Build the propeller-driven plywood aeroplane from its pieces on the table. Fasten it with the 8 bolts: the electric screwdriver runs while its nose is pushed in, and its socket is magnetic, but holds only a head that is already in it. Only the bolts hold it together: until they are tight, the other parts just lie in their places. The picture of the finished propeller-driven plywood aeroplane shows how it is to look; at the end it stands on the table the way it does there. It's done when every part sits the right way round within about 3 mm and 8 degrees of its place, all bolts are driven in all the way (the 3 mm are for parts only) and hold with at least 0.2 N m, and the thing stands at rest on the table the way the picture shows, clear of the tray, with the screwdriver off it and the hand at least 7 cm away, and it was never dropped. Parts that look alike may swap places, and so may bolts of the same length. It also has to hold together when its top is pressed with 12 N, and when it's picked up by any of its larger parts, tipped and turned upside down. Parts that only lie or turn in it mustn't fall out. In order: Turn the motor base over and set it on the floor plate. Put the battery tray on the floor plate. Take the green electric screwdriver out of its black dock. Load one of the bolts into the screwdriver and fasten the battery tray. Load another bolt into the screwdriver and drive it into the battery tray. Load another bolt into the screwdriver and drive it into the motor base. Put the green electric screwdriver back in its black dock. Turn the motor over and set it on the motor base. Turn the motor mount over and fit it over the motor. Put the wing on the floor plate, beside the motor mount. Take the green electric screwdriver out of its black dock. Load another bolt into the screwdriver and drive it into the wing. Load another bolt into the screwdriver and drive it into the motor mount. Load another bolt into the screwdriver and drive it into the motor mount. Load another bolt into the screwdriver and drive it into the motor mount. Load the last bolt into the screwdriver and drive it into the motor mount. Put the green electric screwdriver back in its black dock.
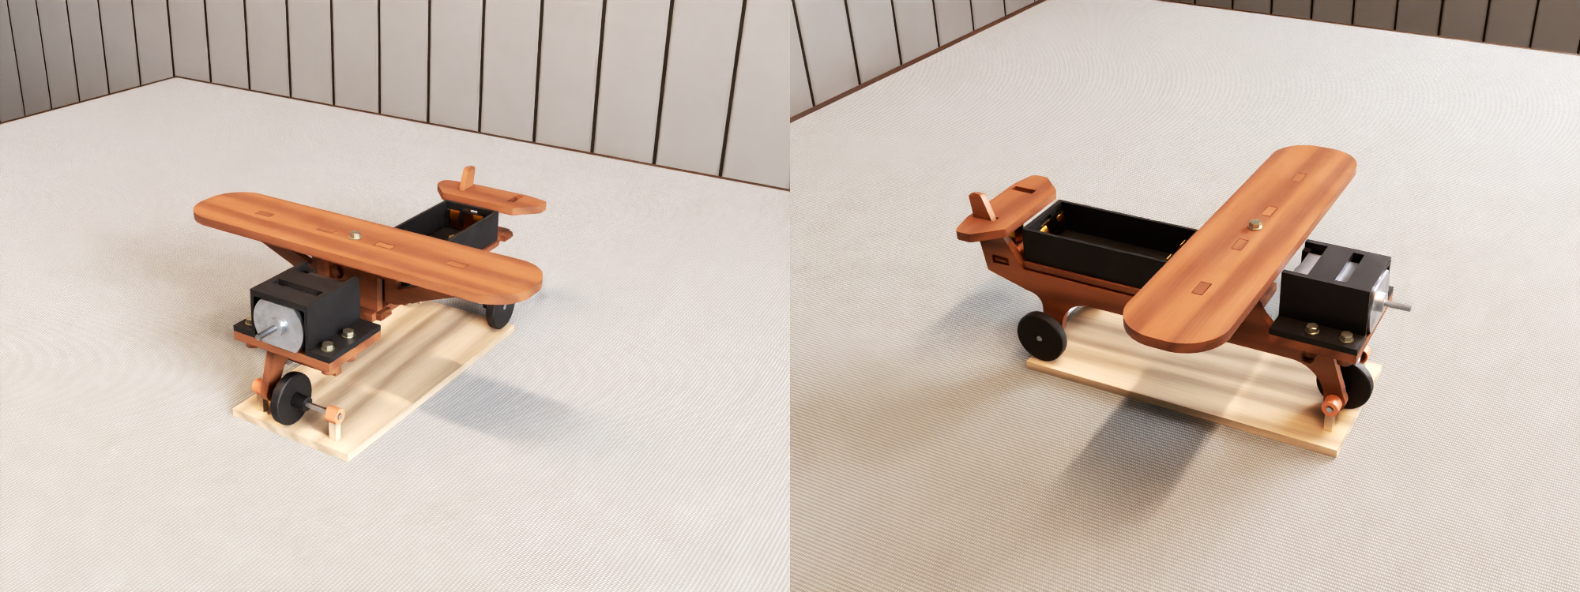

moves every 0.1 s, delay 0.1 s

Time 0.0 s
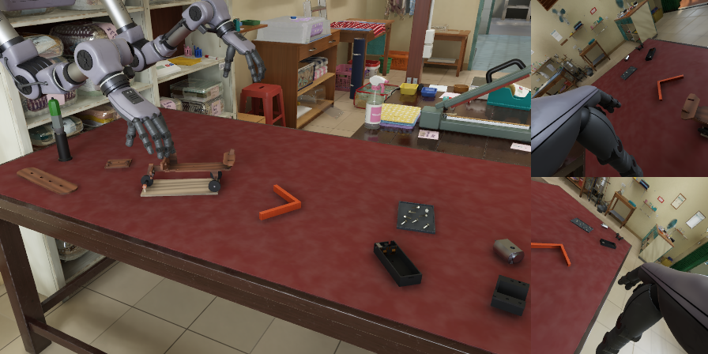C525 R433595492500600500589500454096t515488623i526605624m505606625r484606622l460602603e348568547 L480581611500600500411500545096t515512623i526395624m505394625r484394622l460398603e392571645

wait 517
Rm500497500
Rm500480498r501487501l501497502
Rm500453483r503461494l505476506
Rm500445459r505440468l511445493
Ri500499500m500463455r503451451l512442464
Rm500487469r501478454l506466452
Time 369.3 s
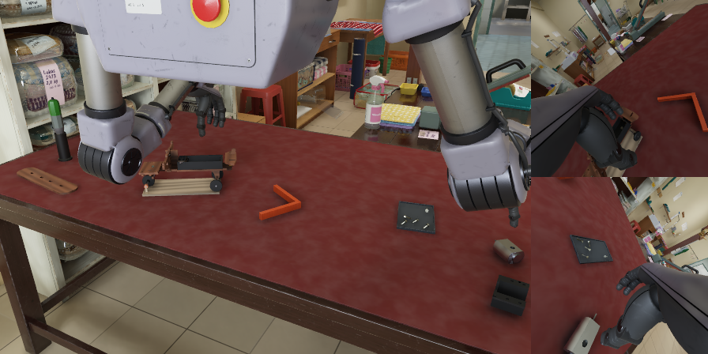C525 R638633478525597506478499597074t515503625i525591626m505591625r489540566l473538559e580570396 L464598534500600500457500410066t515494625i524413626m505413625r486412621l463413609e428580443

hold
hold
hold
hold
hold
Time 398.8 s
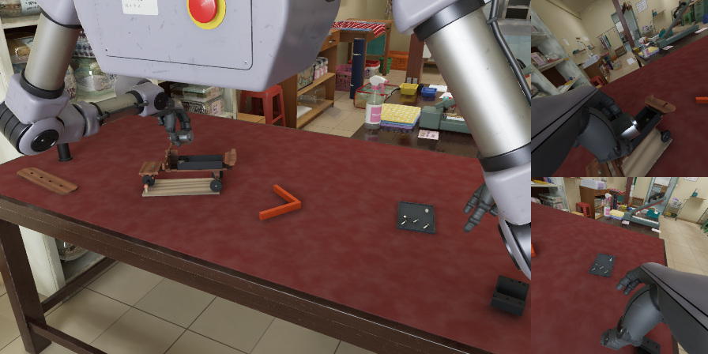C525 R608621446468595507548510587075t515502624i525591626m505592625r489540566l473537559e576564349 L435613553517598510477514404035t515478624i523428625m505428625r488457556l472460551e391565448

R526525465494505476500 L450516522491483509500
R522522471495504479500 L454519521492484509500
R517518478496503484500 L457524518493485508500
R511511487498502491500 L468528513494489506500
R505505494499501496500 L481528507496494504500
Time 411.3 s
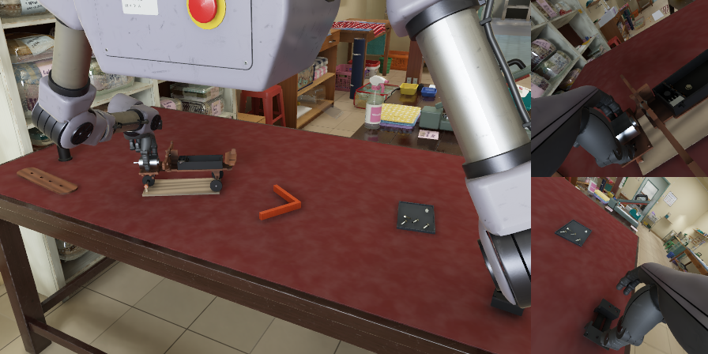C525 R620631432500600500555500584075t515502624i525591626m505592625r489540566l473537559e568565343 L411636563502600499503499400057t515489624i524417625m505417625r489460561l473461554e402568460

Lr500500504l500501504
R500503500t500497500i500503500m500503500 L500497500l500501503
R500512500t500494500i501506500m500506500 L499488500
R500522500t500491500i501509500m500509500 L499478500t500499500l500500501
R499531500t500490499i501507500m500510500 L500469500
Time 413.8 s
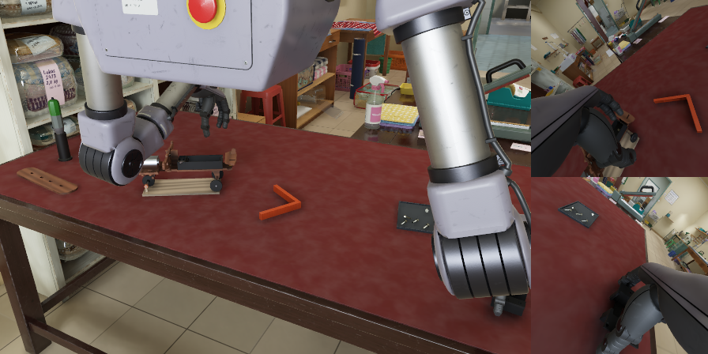C525 R620652432500600500555500584096t515488623i526606624m505606625r489540566l473537559e560572353 L466598533499600500456500410060t515491624i524415625m505415625r489460566l473462559e430580441

hold
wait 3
Rt500506502i500498501m500498500
Rt500510501i500495501m500495500
Rt500512501i499492501m500492500
Rt500511500i499491500m500490500
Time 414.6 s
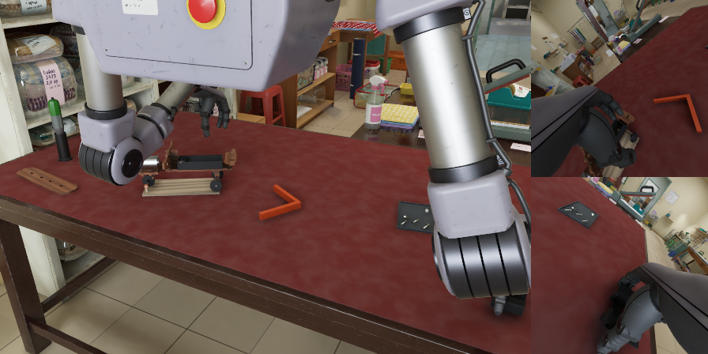C525 R620652432500600500555500584088t515498625i525600626m505601625r489540566l473537559e560572353 L466598533499600500456500410060t515491624i524415625m505415625r489460566l473462559e430580441

Rt500510500i499491500m500489500
Rt500499500m500489500
Ri500502500m500489500
Rt500504500i500499500m500501500
Rt501513500i500495500m500500499r500500499l500500499
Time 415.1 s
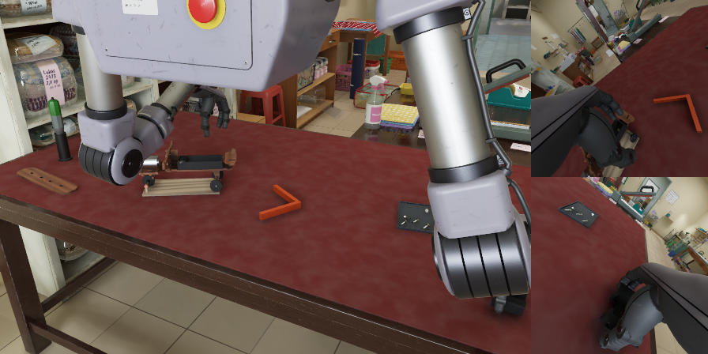C525 R620652432500600500555500584075t515501624i525595625m505586626r489540566l473537559e560572353 L466598533499600500456500410060t515491624i524415625m505415625r489460566l473462559e430580441

Rt501521499i499490500m500497499r500500497l500500497
Rt501522499i499488501m500492499
Ri499487501r500500497l500500497
Rt502520498i499483500m500491499r500500497l500500498
Rt502520498l500500498
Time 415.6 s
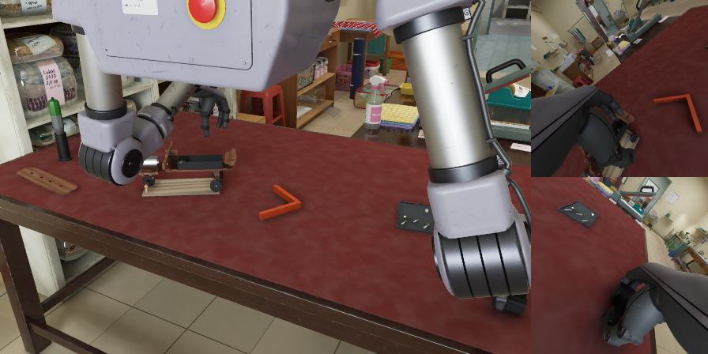C525 R620652432500600500555500584065t514509624i525592625m505585624r489540562l473537555e560572353 L466598533499600500456500410060t515491624i524415625m505415625r489460566l473462559e430580441

Rm500493499r500500497l500500498
R500498500t502521499i499487501m500494500l500501498
R500495500r500501497l500501498
R500490500l500501498
R500483500r500501498
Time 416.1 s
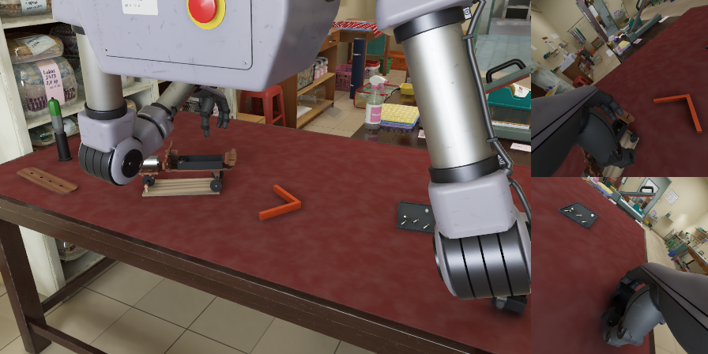C525 R620650432500600500555500584064t514509624i525591625m505584625r488541557l473538552e561572352 L466598533499600500456500410060t515491624i524415625m505415625r489460566l473462559e430580441

R500483500r500501499l500501499
Rr500501499
Rt503521498r500502499l500501499
Rl500501499
hold
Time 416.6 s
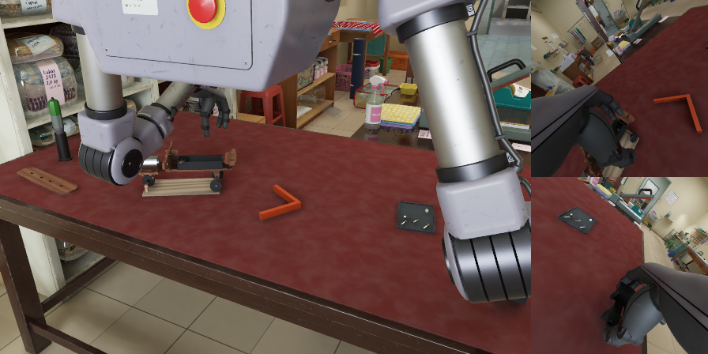C525 R620646432500600500555500584064t515509624i525591625m505584625r488543556l472540551e562571350 L466598533499600500456500410060t515491624i524415625m505415625r489460566l473462559e429580441

Ri499485500m500493499
hold
Ri499486501
Ri499487501
Rt501521499i499486501
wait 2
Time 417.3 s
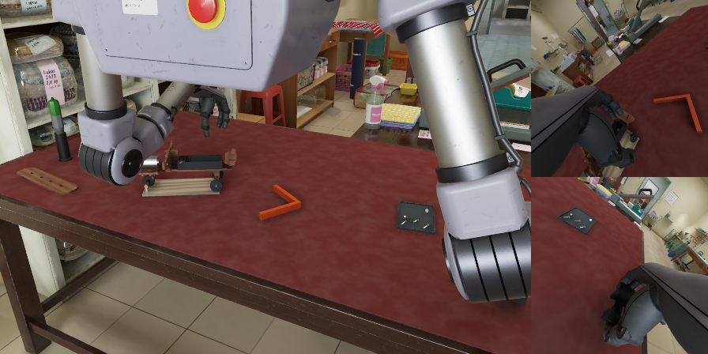C525 R620646432500600500555500584064t514508624i525591625m505584624r488543556l472540550e562571350 L466598533499600500456500410060t515491624i524415625m505415625r489460566l473462559e430580441

Rt502521498
hold
R499498502500500501500 L501499499501502499500
R494493508499501505500 L505496498503506497500
R487486515498502510500 L511493496505511495500
R479478525497502516500 L518488494508517492500
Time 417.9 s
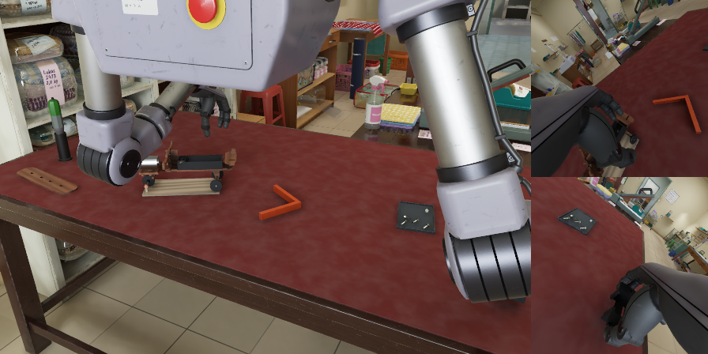C525 R618644434495600499556503583064t514509624i525591625m505584624r488543556l472540550e563571351 L467597532502600503451503413060t515491624i524415625m505415625r489460566l473462559e427580440

R475473531496502520500 L523484492510521490500
R471470534496503523500 L525480490512525488500
R469471534495503524500t503520499 L525480490512526488500
R467471535495503525500 L525479489512527487500
R468471536496503525500 L526480490512526487500
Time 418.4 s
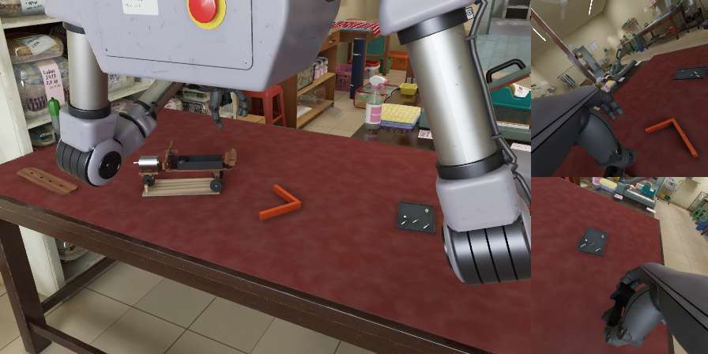C525 R603631449460591493554529579064t515509624i525591625m505584624r488543556l472540550e566574365 L480588528523596516424528441060t515491624i524415625m505415625r489460566l473462559e416578440

R469472535496503524500 L526481490512526487500
R470473535495503524500 L527482490512526487500
R469473536495503525500 L527481491512527487500
R468472536496503525500 L527480492512527486500
R469472535496503524500 L527481492511527487500
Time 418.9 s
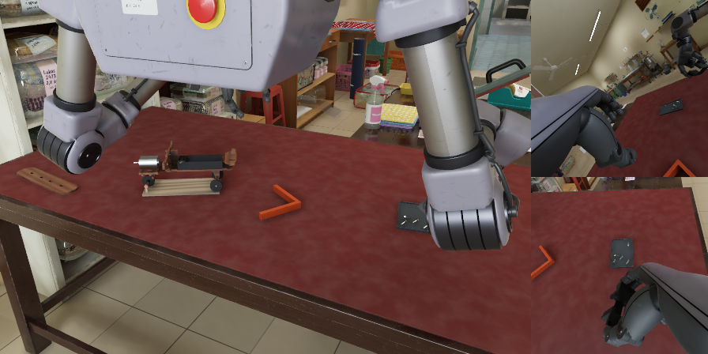C525 R587617465429569491542553574064t515509624i525591625m505583624r488543556l472540550e568576382 L493579524548585520416551483060t515491624i524415625m505415625r489460566l473462559e410575446

R468472534495503524500t501521498 L527481491511527487500
R468472535495503524500 L528481492512527487500
R467472534496503524500 L528481493512526487500
R467473534496503524500t502520499 L527481493512525488500
R467473534495504524500 L525482493510523489500
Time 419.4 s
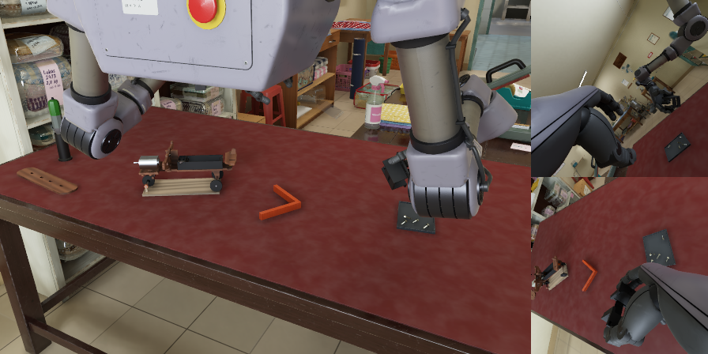C525 R570602482406534491519572567063t514509624i525591625m505584624r488543556l472540550e566574400 L508569519572569508432566532060t515491624i524415625m505415625r489460566l473462559e417573460

R466473535495504524500 L519487495508518492500
R465474534496503524500i499486501 L513492497505513495500
R464474533496503524500
R467475532496504523500 L502499500501502499500
R467474533495504523500
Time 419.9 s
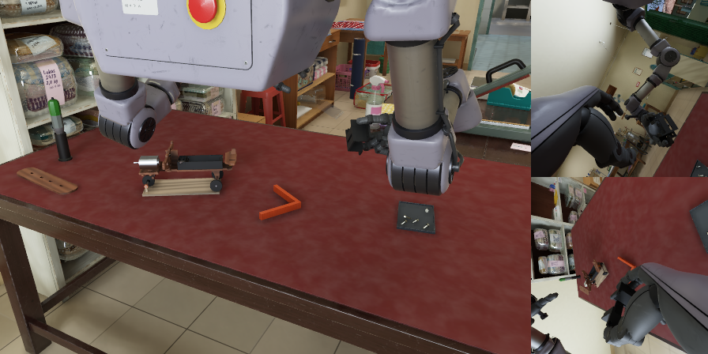C525 R550585501401487496487579560064t514509624i525591625m505583624r488543556l472540550e560571416 L517563517580559495453568556060t515491624i524415625m505415625r489460566l473462559e430572469

R466474535495504524500
R467474534496503523500t503521498
R469477529496503520500
R476481523497503516500
R484488516498502511500t502520499i499485500
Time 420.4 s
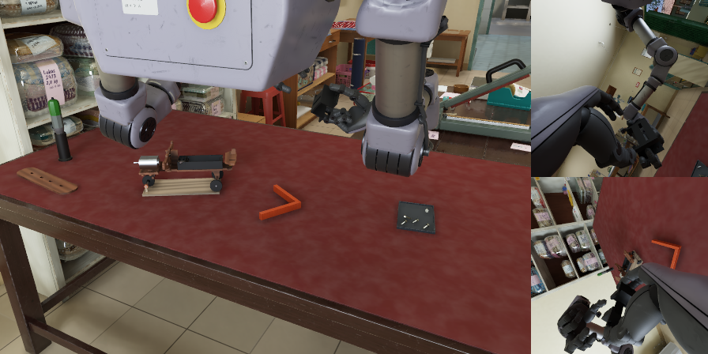C525 R535572516412453502462574555063t515510624i525591625m505583624r488543556l472540550e553568425 L517563517581559495454568557060t515491624i524415625m505415625r489460566l473462559e430572469

R493494508i499486500
hold
Ri499487501
Ri499487501
Ri499486501
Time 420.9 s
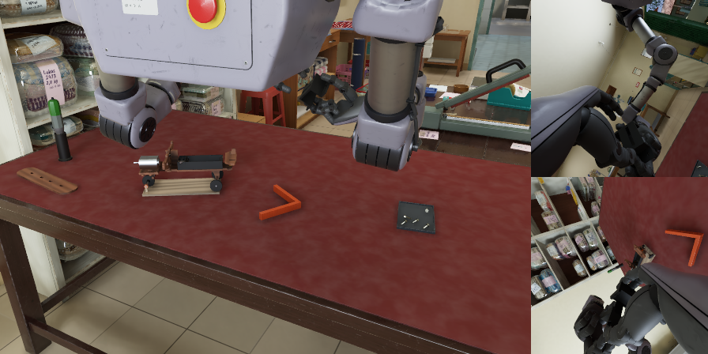C525 R531568521417444505456571555063t515509624i525591625m505583624r488543556l472540550e550567428 L517563517581559495454568557060t515491624i524415625m505415625r489460566l473462559e430572469

Ri499485500
Ri499485500
Ri499486500
Ri500488501
Ri500487501
Ri500487501
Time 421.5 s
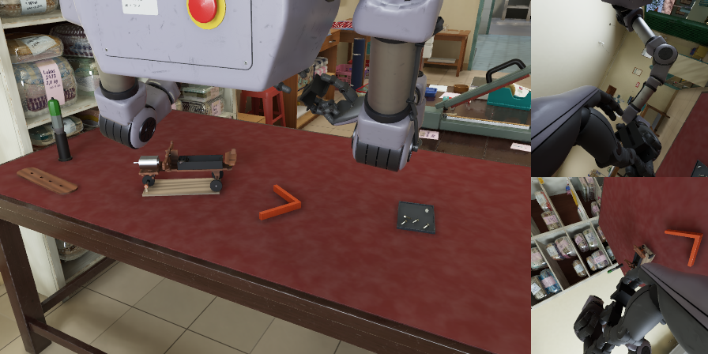C525 R531568521417445505456571555063t515509624i525591625m505583624r488543556l472540550e550567428 L517563517581559495454568557060t515491624i524415625m505415625r489460566l473462559e430572469

Ri499486500
Ri499486500 L502502499
Ri499486500 L507506498501499499500
Ri500487501 L512510498501498499500
Ri500487501 L514513497501498499500
Ri500487501 L514512498
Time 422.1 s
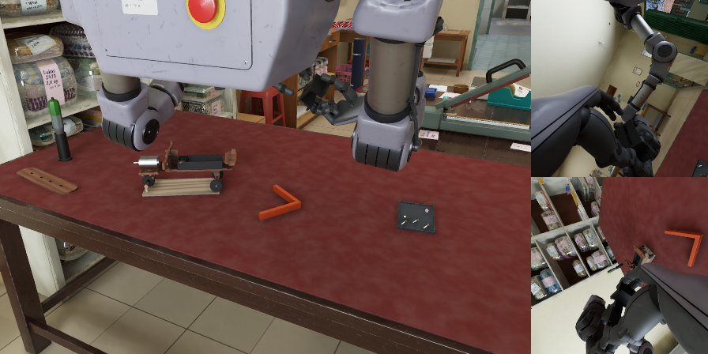C525 R531568521417445505456571555063t515509624i525591625m505583624r488543556l472540550e550567428 L520566516581558497453568557060t515491624i524415625m505415625r489460566l473462559e435574466

Ri500486500 L513509498
Ri500486500 L509505500
Ri500486501 L504502500
Ri500487501
Ri500487501
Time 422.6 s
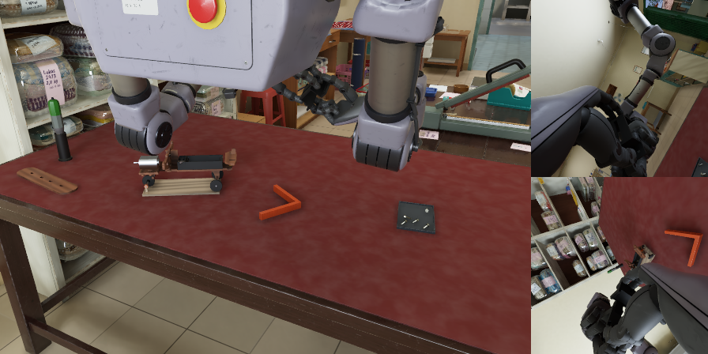C525 R531568521417445505456571555063t515509624i524590625m505583624r488543556l472540550e550567428 L525569516581558498453568557060t515491624i524415625m505415625r489460566l473462559e439575464

Ri500486500
Ri500486500 Lt500496500i500504500m500503500
Ri500486500 Lt500493500i499507500m500507500
Ri500487501 Lt500490500i499510500m500510500
Ri500487501 Lt500489500i499510500m500511500
Ri500487501 Lt500490500
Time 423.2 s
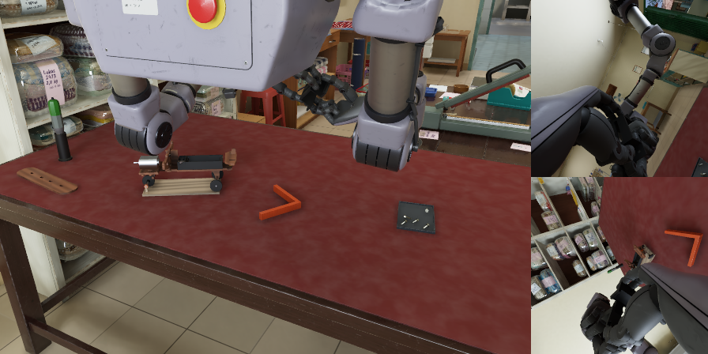C525 R531568521417445505456571555063t515510624i525591625m505583624r488543556l472540550e550567428 L525569516581558498453568557045t515483624i523423625m505423625r489460566l473462559e439575464

Ri500486501 Lt500493499i500503500m500503499r500500499
Ri500485500 Lt501483496i499507498m500507497r500500497l500500497
Ri500485500 Lt502474493i499512497m500511496
Ri500486500 Lt502476494r500500497
Ri500488501m499494499 Lt502474494i499515498m500514497r500500497l500500498
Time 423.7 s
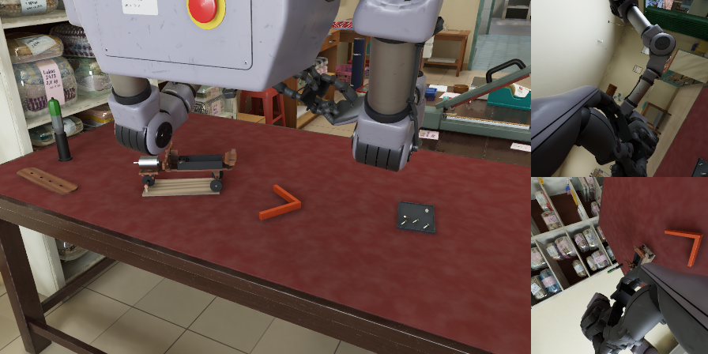C525 R531568521417445505456571555062t515510624i524590624m505583624r488543556l472540550e550567428 L525569516581558498453568557043t515481624i523424625m505424625r489460563l473462557e439575464

Ri500487501m499494499 Lt502475494l500500498
Ri500486501m499494499 Lm500514496r500500497l500500498
Ri500486501 Li499514497l500499498
Ri500486501 Lr500499497l500499498
Ri500485501 Ll500499498
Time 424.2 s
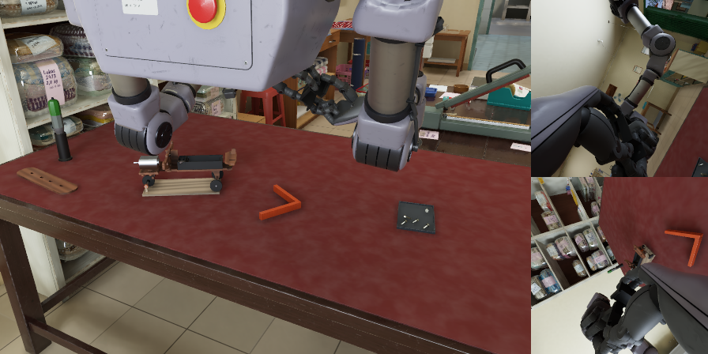C525 R531568521417444505456571555063t515510624i525591625m505583624r488543556l472540550e550567428 L525569516581558498453568557042t515482624i523425626m505424625r489460559l473462553e439575464

Ri500485501 Lt502474493r500499498l500499498
Ri500485501 Lr500499499
Rt501520499i500485501 Lr500499499l500499499
Ri500486501 Lr500498499
Ri500486500
Rt501512500i500491501m500496500
Rt500502500i500499500m500499500
Rt501500500i500501500m500501500
Rt501500500
Ri500500501
Rt500499500i500500501m500501500
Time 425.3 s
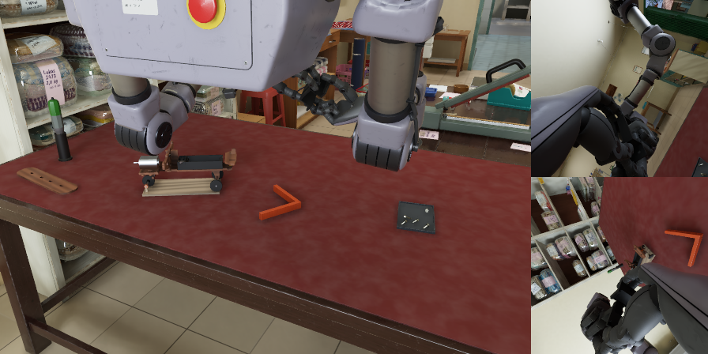C525 R531568521417444505456571555068t515507624i525595625m505585624r488543556l472540550e550567428 L525569516581558498453568557042t515482624i523425625m505425625r488457555l472460551e439575464

Rt500496500i500503500m500504500
Rt500490500i501505500m500510500r500498504l500499504 Lt503474494
Rt500487500i501509500m500513501r500499505l501497505
Rt500488500m500512501r500499505l501498506
Rt500491499i500504499m500510500r500499505l500499505
Rt501495499m500507500r500499505
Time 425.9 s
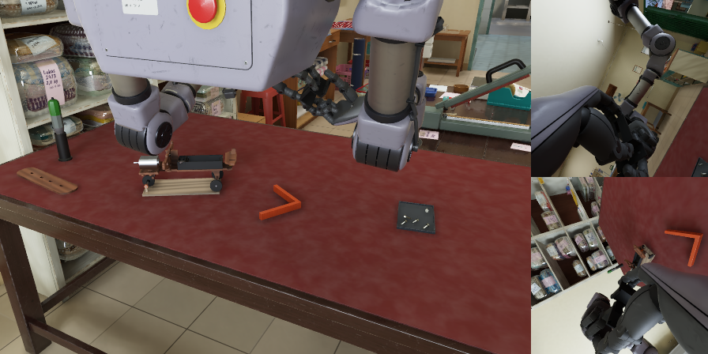C525 R531568521417445505456571555096t514491624i526605624m505602625r488541562l473538557e550567428 L525569516581558498453568557042t515482624i523425625m505425625r488457555l472460551e439575464

Ri500501500r500499504l500500502
hold
Rt500499500
hold
hold
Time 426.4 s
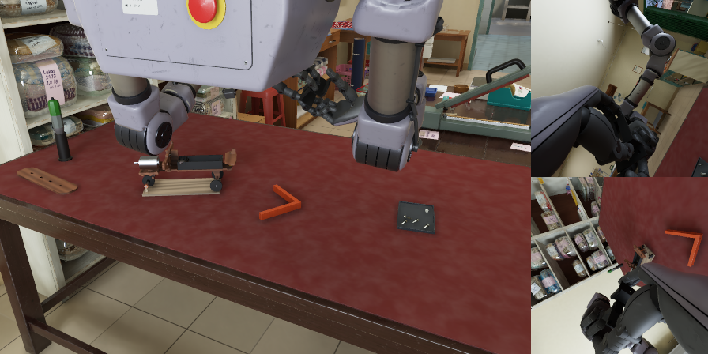C525 R531568521417445505456571555096t515488623i526606624m505606625r489540566l473538559e550567428 L525569516581558498453568557042t515482624i523425625m505425625r488457555l472460551e439575464

hold
R504502500
R512507499i500499500
R520512498
R522514498
R517511499i500501500
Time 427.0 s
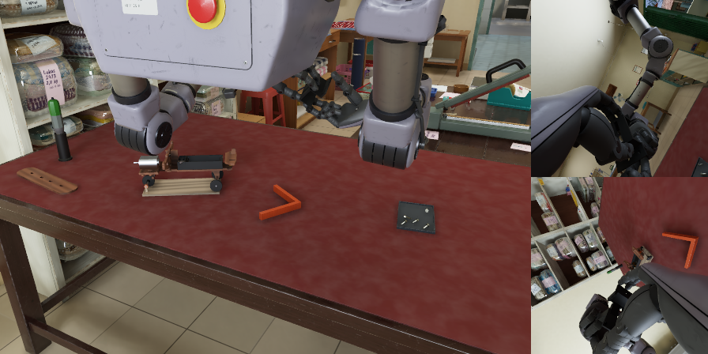C525 R535571520417444505456571555096t515488623i526605624m505606625r489540566l473538559e554566428 L525569516581558498453568557042t515482624i523425625m505425625r488457555l472460551e439575464

R509506500
hold
hold
hold
hold
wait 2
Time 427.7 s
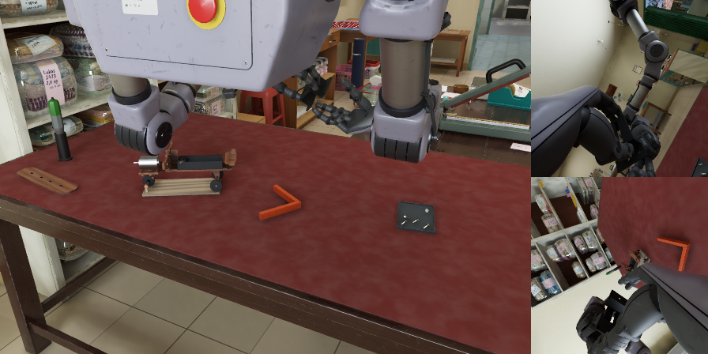C525 R540574520417445505456571555096t515488623i526606624m505606625r489540566l473538559e558565429 L525569516581558498453568557042t515482624i523425625m505425625r488457555l472460551e439575464

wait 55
R502501499500500499500 L497501500t503473493
R508504497500499497500 L489504500501501503500
R515507494502499493500 L478508499502502507500
R521507488504498485500 L466513498502504511500
R525506481506496478500 L456518498502505513500
R529507475507495472500 L451521498503506515500
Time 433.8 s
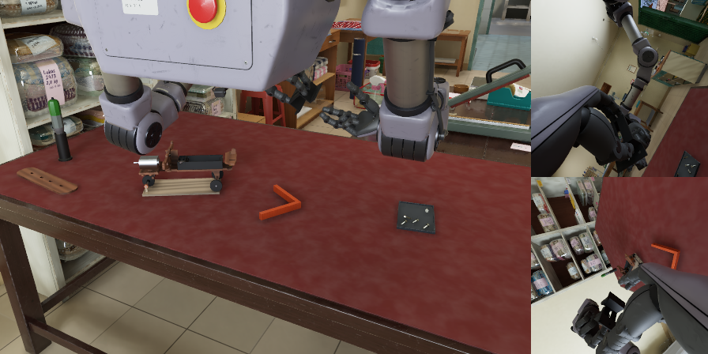C525 R545576517411454502463574556096t515488623i526606624m505606625r489540566l473538559e561564428 L517572515576565497449562559042t515482624i523425625m505425625r488457555l472460551e432574465

R532508473508495469500 L449522498503506515500
R533507473508494468500 L449520497503506515500
R531506475508494469500 L450519497503505515500
R530506474508494468500 L449520498503505516500
R528507473508494468500 L450522498503506516500
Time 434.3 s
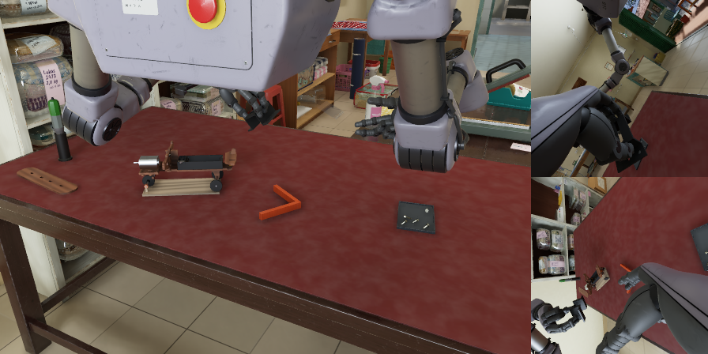C525 R561582504401506491498576565096t515488623i526606624m505606625r489540566l473538559e566567421 L490583514556582495441544568042t515482624i523425625m505425625r488457555l472460551e412569467

R528508471508494468500 L450523497503506516500
R527508472508494469500 L450523497503506515500
R528508471508494468500 L449522497503506515500
R527509471508494468500 L450521497503505516500
R528509471508494468500 L451522496503505516500
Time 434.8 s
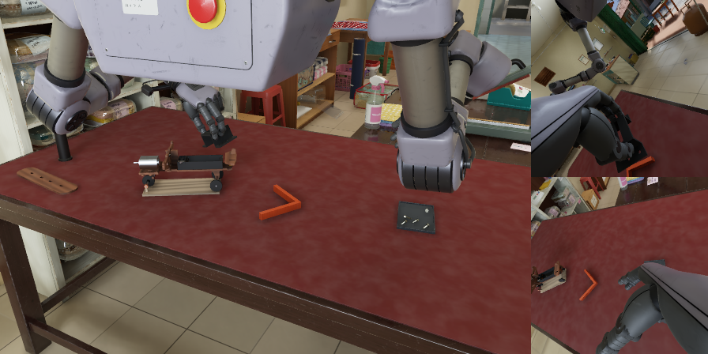C525 R578588488424564487533554577096t515488623i526606624m505606625r489540566l473538559e564573409 L460596512529596495439522576042t515482624i523425625m505425625r488457555l472460551e394561465

R526510471508494469500 L453521495503505515500
R526510471508494468500 L453521497503506515500
R525511471508494468500 L456519498503505514500
R524511472507494469500 L466515498502504511500
R522511474507495471500 L477510499502503508500
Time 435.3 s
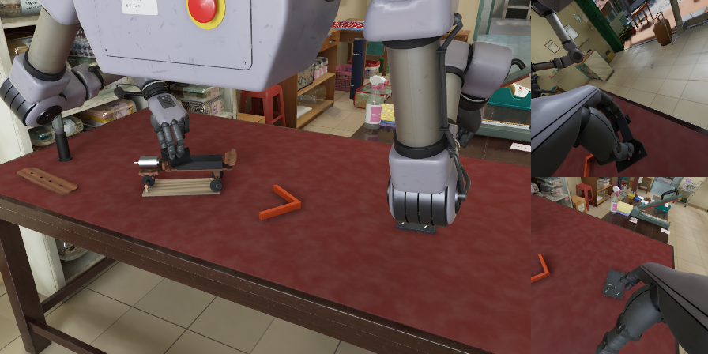C525 R593594474471595494546520587096t515488623i526606624m505606625r489540566l473538559e556578392 L436607511504600499443503582042t515482624i523425625m505425625r488457555l472460551e386557462

R517509480505496477500 L489505499
R511506486504497484500
R506503494
R502501498
hold
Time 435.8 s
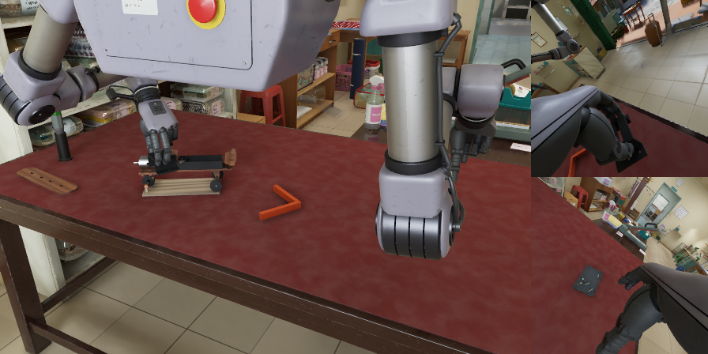C525 R601598466500600500544500590096t515488623i526606624m505606625r489540566l473538559e552580381 L431609510499600500445500583042t515482624i523425625m505425625r488457555l472460551e386557461

R499500501500500500500
hold
R500500500
hold
B499503497
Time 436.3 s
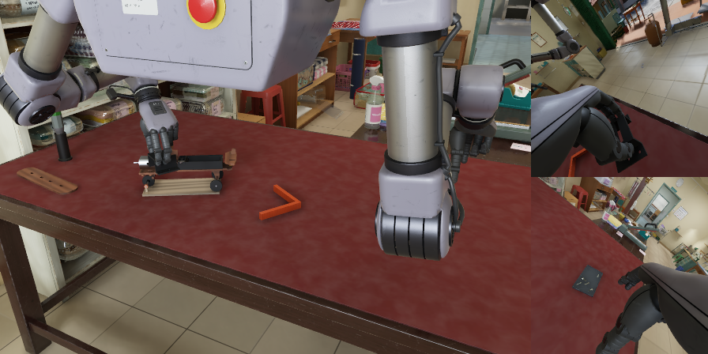C525 R601598467500600500544500590096t515488623i526606624m505606625r489540566l473538559e551580381 L432609510499600500445500583042t515482624i523425625m505425625r488457555l472460551e386557461

B498511491
B497522482
B496534472
B494544464
B493552456
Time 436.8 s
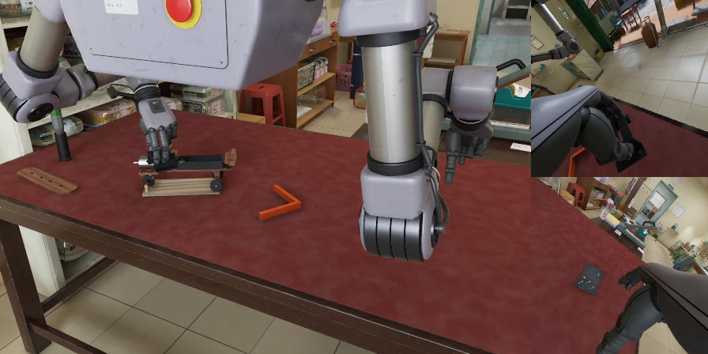C525 R597597463500600500548500588096t515488623i526606624m505606625r489540566l473538559e543580381 L430609515499600500448500586042t515482624i523425625m505425625r488457555l472460551e382557468

B492559451
B492564446
B492570442
Li499513497 B492572440
L500499501 B492571441
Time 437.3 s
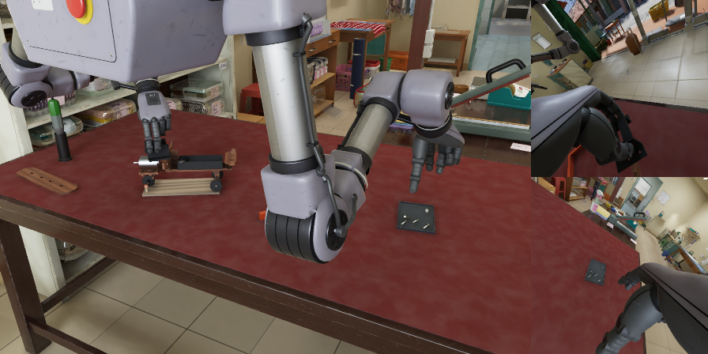C525 R577598454500600500563500578096t515488623i526606624m505606625r489540566l473538559e510580381 L422609534499600500464500593042t515482624i523425625m505425625r488457555l472460551e367557496

B492569442
Lt503474494 B493566444
B493562448
B493556453
Lt502474494 B493548459
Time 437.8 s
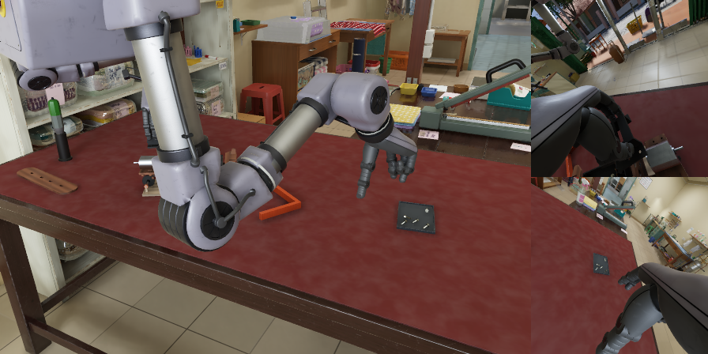C525 R552598447500600501578500562096t515488623i526606624m505606625r489540566l473538559e468580392 L418609559499600500486500599042t516482624i523425625m505425625r488457555l472460551e356557537

B494539467
B496528476
B498518485
hold
hold
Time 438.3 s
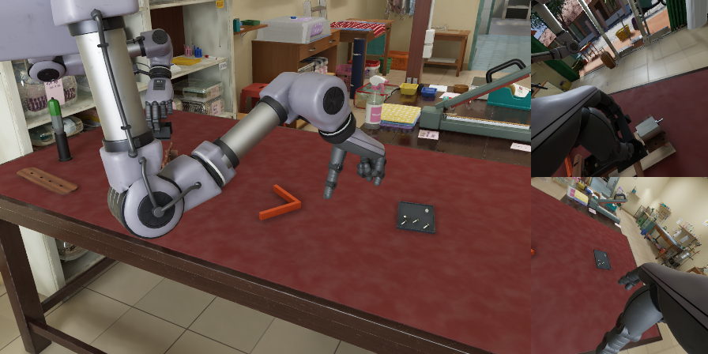C525 R541598446500600501584500555096t515488623i526606624m505606625r489540566l473538559e456580397 L418609570499600500495500600042t516482624i523425625m505425625r488457555l472460551e354557550

hold
hold
hold
hold
hold
